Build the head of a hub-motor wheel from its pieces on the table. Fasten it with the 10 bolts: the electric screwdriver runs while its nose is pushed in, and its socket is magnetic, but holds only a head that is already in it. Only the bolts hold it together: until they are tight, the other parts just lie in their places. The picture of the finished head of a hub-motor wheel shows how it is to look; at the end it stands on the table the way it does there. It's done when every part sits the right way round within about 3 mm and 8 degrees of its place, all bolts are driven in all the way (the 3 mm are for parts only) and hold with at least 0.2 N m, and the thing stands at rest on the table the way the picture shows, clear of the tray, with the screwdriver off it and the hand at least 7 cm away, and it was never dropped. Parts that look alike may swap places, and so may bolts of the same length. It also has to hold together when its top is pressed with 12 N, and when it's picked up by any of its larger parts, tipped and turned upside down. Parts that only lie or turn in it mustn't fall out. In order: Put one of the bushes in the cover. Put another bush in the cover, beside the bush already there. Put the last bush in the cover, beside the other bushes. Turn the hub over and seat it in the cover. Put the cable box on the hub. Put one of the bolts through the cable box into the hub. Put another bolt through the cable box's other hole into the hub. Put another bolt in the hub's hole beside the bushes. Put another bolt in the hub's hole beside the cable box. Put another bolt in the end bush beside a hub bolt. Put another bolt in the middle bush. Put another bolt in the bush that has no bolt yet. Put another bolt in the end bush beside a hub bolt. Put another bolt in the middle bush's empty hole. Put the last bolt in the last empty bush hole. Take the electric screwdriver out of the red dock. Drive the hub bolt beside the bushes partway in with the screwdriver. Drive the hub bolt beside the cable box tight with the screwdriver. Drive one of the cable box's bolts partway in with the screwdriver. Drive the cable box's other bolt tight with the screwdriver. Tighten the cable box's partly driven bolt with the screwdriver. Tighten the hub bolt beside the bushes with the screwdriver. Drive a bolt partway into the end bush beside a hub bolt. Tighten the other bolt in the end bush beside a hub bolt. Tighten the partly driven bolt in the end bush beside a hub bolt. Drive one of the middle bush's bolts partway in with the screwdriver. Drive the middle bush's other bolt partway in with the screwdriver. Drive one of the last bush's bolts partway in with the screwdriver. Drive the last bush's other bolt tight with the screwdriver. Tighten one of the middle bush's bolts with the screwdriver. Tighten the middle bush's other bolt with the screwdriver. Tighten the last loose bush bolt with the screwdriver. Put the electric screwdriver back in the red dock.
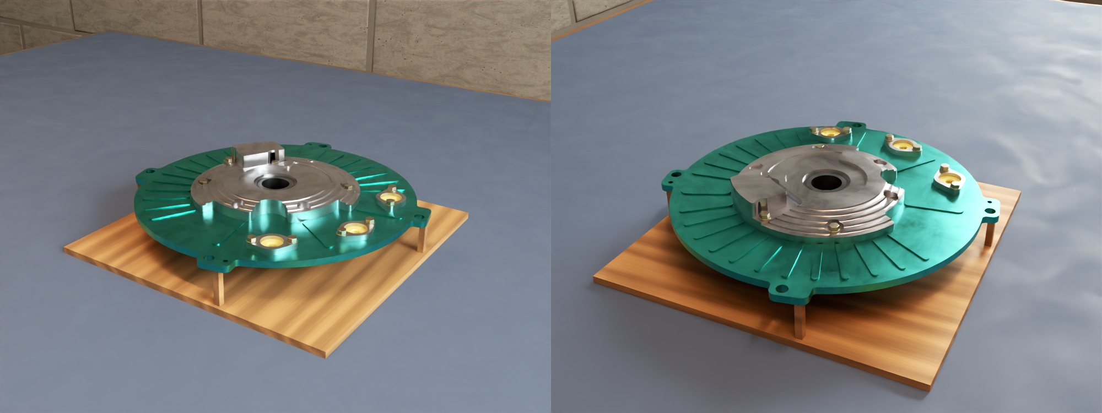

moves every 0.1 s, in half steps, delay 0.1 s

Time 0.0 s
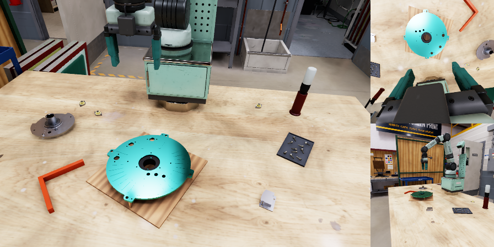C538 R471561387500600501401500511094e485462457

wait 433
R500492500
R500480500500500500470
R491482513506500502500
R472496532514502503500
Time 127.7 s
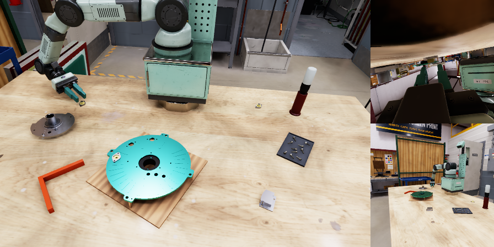C538 R392638465575538446559499581026e398553485

R498510500
R500510500
R500508500
hold
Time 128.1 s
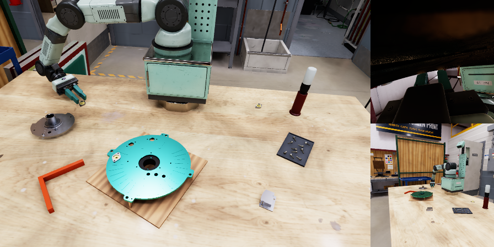C538 R392640466575538446559499581026e398555486

R500504500
R502504500
R502504500
R500504500
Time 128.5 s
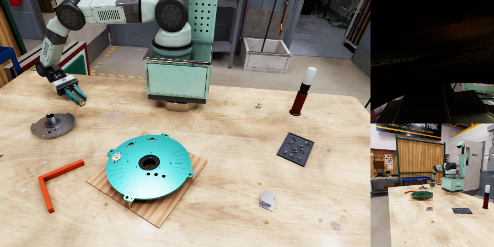C538 R392641466575538446559499581026e398556486

hold
R500502500
hold
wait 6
R500500500500502502473
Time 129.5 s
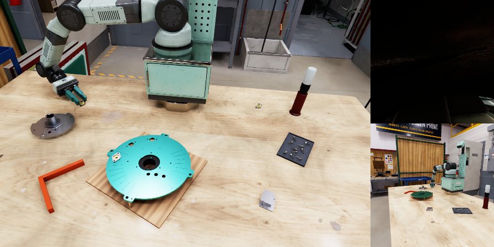C538 R392641466575538446559499581026e398557486

hold
R500500500500500500500
hold
hold
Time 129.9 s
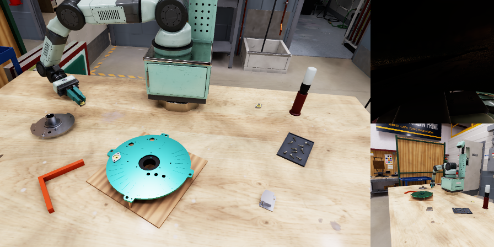C538 R392641466574538445559499581015e398556486

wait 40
R500498500
R500486500
R500470498502500502500
R504450496509500512500
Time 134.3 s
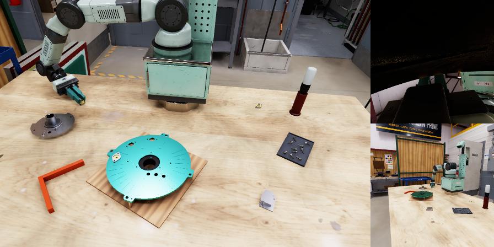C538 R392639465574539446559499581014e398555486

R508440494519502521500
R512448493530504530500
R514464493534504538500
R512484495536502540500
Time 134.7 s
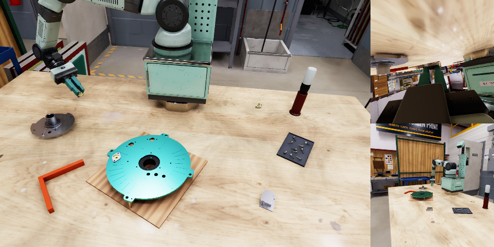C538 R394629464564560452562497579014e400531480

R508498496536502540500
R506504494537502542500
R504506496537502542500
R504506496537500542500
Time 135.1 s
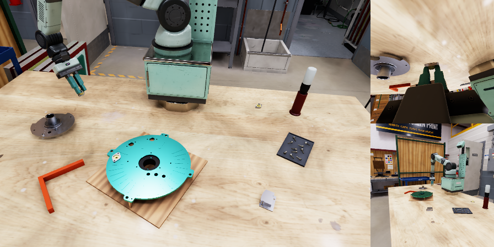C538 R396629463541587471564495577014e409509467

R502506498535498544500
R500504498535496544500
R498502498533496544500
R496502496533494544500
